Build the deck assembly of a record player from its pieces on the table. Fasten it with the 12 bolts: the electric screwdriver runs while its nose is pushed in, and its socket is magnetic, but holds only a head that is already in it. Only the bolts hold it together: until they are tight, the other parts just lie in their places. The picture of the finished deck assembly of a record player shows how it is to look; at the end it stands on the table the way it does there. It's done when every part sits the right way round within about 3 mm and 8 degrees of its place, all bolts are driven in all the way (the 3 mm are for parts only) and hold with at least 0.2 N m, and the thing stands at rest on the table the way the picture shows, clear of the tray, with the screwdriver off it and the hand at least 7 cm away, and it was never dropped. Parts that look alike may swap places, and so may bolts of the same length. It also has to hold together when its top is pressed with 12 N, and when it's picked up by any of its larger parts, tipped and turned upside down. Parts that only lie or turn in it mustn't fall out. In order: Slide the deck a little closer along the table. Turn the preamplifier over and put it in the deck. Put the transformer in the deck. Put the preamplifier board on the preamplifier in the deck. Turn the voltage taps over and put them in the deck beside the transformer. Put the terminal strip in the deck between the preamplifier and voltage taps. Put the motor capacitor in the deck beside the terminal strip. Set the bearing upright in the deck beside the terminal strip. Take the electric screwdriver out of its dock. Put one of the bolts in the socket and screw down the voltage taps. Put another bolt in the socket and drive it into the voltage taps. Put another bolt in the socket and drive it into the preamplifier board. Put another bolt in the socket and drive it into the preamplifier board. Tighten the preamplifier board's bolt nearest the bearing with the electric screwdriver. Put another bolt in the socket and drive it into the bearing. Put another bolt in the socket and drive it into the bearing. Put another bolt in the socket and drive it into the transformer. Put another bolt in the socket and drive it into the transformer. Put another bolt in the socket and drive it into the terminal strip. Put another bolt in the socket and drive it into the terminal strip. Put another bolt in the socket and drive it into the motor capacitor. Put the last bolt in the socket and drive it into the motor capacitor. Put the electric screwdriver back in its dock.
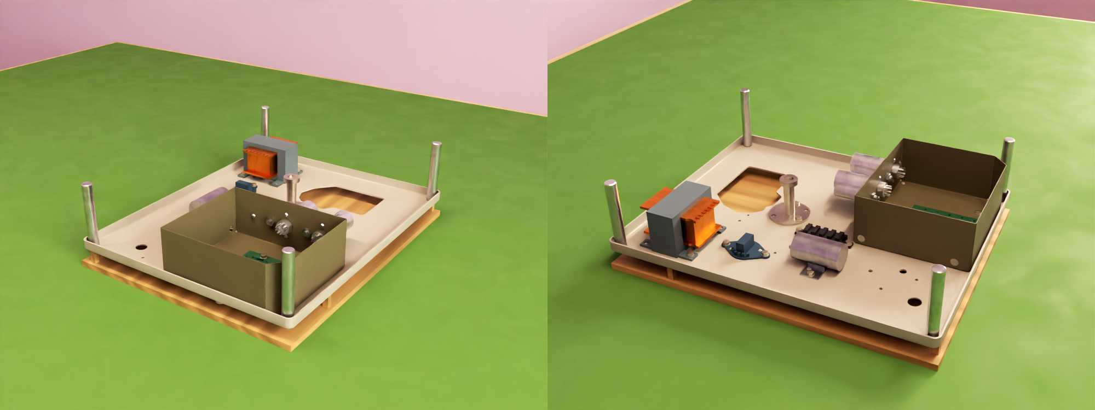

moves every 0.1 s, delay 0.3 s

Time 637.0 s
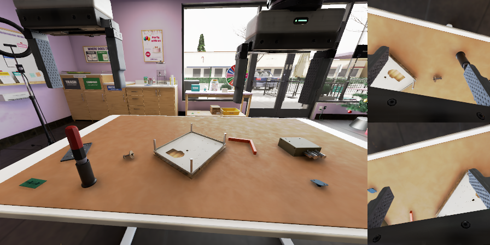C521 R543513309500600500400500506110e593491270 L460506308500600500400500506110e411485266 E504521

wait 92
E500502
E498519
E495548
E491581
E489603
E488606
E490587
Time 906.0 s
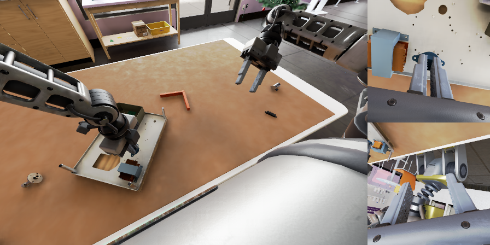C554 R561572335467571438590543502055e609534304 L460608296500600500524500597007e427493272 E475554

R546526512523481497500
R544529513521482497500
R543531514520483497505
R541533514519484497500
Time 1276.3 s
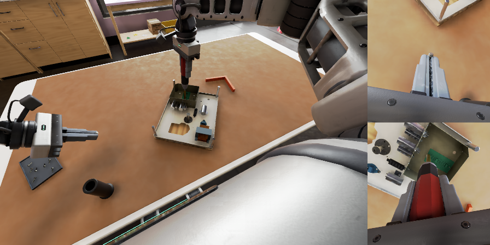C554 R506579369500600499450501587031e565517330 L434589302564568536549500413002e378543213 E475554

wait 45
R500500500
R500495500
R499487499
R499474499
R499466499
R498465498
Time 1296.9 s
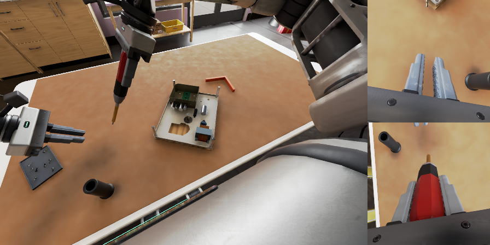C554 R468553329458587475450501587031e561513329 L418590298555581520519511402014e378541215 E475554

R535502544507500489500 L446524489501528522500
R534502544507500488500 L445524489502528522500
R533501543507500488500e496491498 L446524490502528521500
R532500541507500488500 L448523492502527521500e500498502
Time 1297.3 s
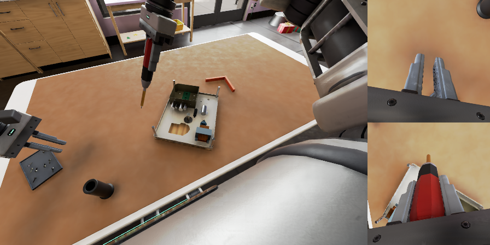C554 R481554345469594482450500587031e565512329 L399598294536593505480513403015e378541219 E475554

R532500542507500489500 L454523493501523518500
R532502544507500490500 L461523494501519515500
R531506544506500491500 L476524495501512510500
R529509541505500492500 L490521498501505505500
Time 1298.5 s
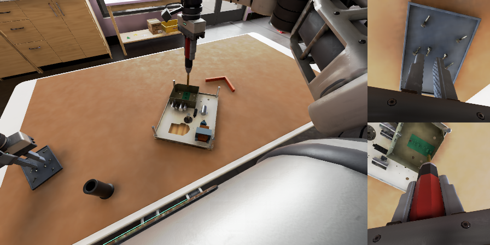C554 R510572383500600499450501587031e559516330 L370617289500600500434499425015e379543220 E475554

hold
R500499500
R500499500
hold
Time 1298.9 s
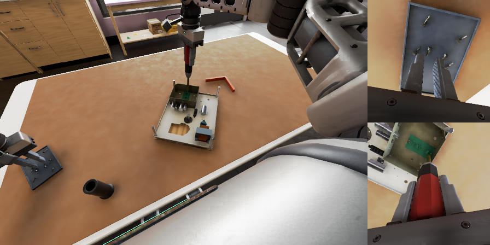C554 R510574383500600499450501587031e559517330 L371617289500600500434499425015e379543220 E475554

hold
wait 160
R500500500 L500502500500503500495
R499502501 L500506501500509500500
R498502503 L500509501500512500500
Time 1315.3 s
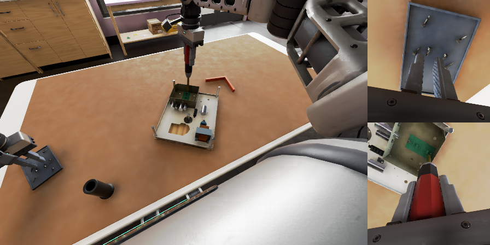C554 R510574383500600499450501587031e559518330 L371617289500600500434499425015e379543220 E475554

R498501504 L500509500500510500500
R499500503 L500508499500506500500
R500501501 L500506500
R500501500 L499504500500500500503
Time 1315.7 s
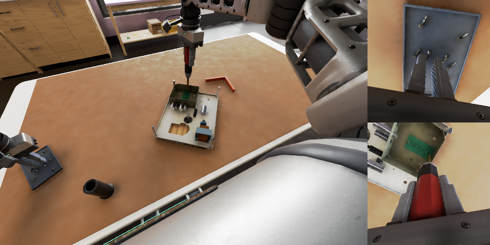C554 R510575384500600499451501587031e557518331 L371620290500600500425499434010e379544221 E475554

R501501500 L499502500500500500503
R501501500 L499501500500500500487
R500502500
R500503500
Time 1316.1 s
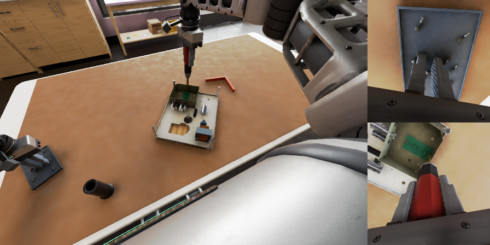C554 R509576385500600499450501587031e557519331 L370621290500600499423499436013e379545222 E475554

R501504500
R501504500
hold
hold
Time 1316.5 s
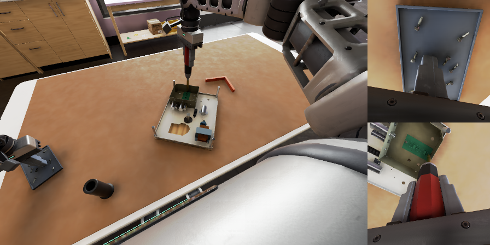C554 R510577385499600499450500587031e557519331 L370622290500600500423500436000e379545222 E475554

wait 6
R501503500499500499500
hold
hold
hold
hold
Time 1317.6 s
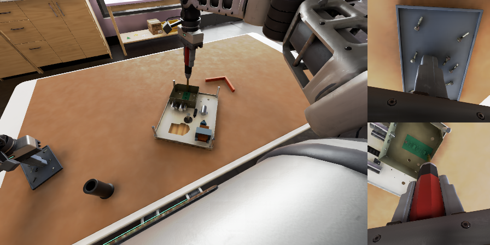C554 R510577385499600499450500587031e557519331 L370622290500600500423500436000e379545222 E475554

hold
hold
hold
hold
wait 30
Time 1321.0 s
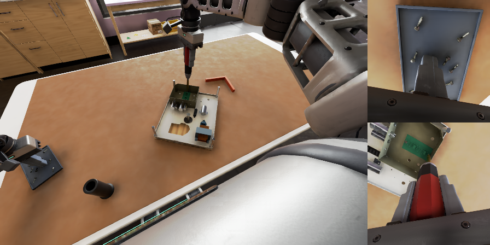C554 R510577385499600499450501587031e557519331 L370622290500600500423500436000e379545222 E475554

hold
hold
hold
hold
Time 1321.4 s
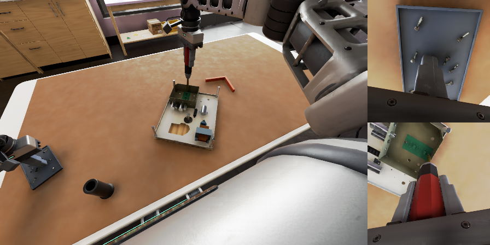C554 R510577385499600499450501587031e557519331 L370622290500600500423500436000e379545222 E475554

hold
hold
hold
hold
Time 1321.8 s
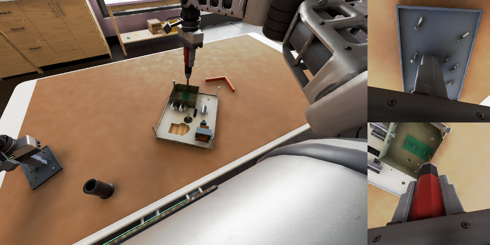C554 R510577385499600499450501587031e557519331 L370622290500600500423500436000e379545222 E475554

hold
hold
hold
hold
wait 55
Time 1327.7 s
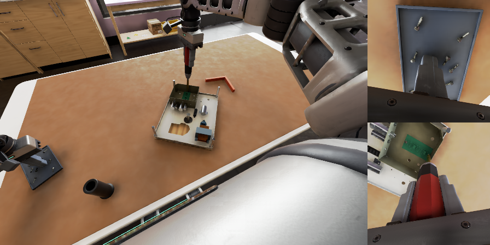C554 R510577385499600499450501587031e557519331 L370622290500600500423500436000e379545222 E475554

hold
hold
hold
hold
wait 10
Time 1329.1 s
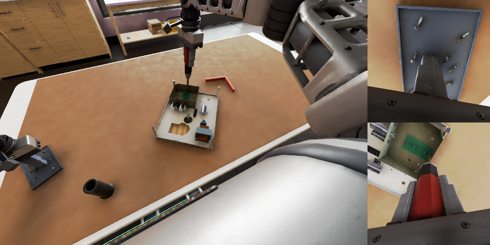C554 R510577385499600499450501587031e557519331 L370622290500600500423500436000e379545222 E475554

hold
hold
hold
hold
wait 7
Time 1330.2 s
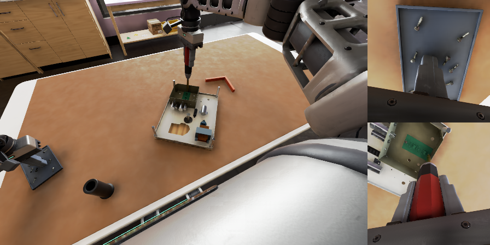C554 R510577385499600499450501587031e557519331 L370622290500600500423500436000e379545222 E475554

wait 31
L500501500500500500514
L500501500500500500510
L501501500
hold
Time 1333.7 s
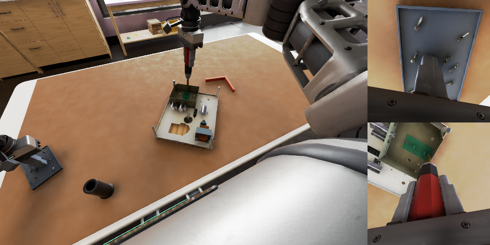C554 R510577385500600499450501587031e557519331 L370622290500600500423499436013e379545222 E475554

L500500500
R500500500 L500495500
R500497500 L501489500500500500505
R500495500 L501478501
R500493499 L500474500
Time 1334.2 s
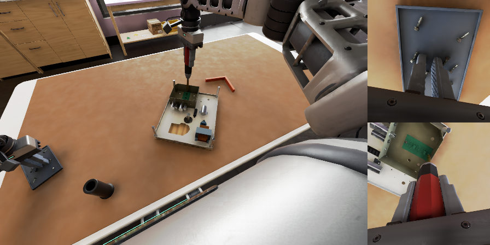C554 R510576385500600499451501587031e557519331 L370621290500600500423499436010e379545222 E475554

R500493499 L500490499
L500509500
L500513500
L500505500500500500504
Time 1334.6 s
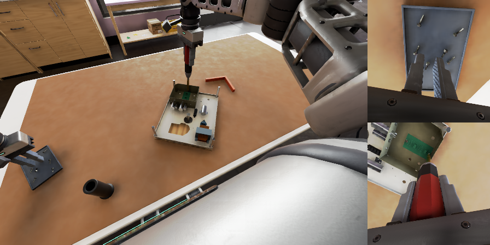C554 R510575384500600498450501587031e557518331 L370613290499600500423500436015e378542220 E475554

hold
hold
L500501500500500500497
hold
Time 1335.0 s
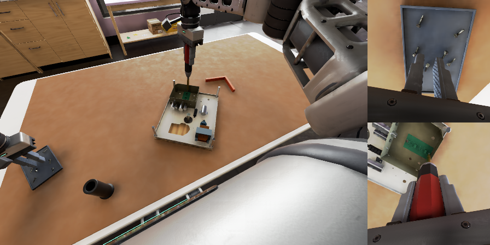C554 R510575385500600499450501587031e557518331 L370616290500600500423499436019e379543220 E475554

hold
hold
hold
hold
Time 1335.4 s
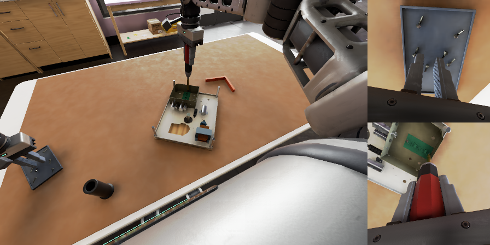C554 R510575385500600499450501587031e557518331 L371617290500600500423499436016e379543220 E475554

hold
hold
hold
hold
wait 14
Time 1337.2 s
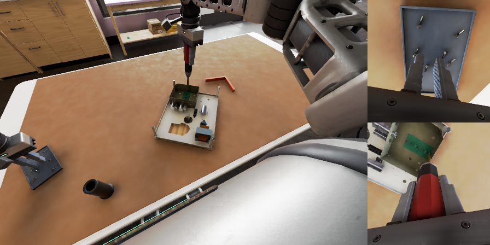C554 R510575385500600499450501587031e557518331 L371617290500600500423499436016e379543220 E475554

hold
hold
hold
hold
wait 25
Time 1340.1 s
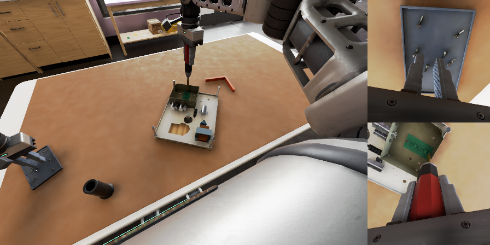C554 R510575385500600499450501587031e557518331 L371617290500600500423499436016e379543220 E475554

hold
hold
hold
hold
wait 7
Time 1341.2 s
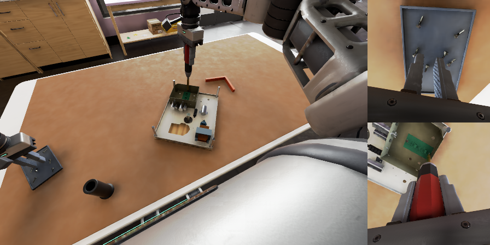C554 R510575385500600499450501587031e557518331 L371617290500600500423499436016e379543220 E475554

hold
hold
hold
hold
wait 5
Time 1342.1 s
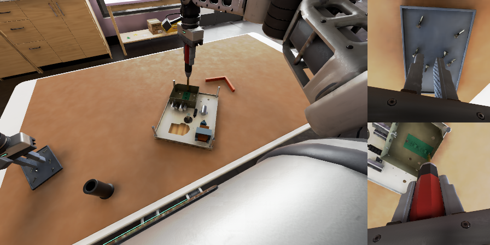C554 R510575385500600499450501587031e557518331 L371617290500600500423499436016e379543220 E475554

hold
hold
hold
hold
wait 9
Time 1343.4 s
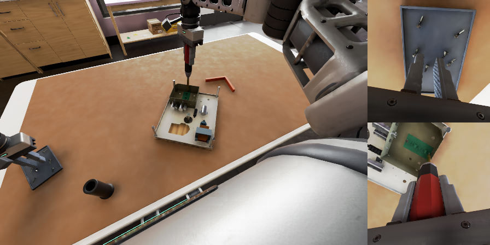C554 R510575385500600499450501587031e557518331 L371617290500600500423499436016e379543220 E475554

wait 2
R500499500 L499499502500501500500
R500501500 L493499507500502500500
R499502500 L489500512500504500500
L488500513500504500500
R499500501 L490499511500503500500
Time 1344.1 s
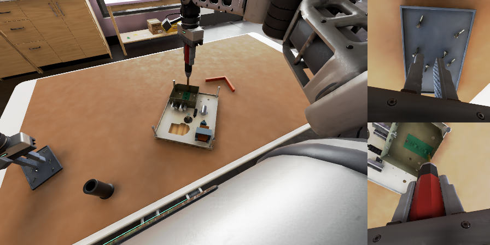C554 R510575385500600499451501587031e557518331 L369617291500600500422499437016e379543222 E475554

L494499505501502500500
R500501500
R500501499
R500502500 L500500500
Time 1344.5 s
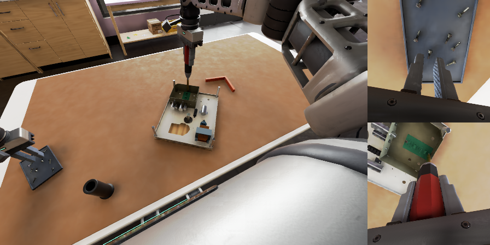C554 R510576385500600498451502587031e556519331 L365616295500600500419500441016e380544227 E475554

R500501500
R500502500
R500503500
R500505500
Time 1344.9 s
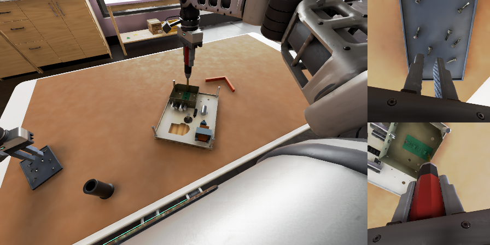C554 R509576385500600499451501587031e556519331 L365616295500600500419500441016e380544227 E475554

hold
hold
hold
R501503500
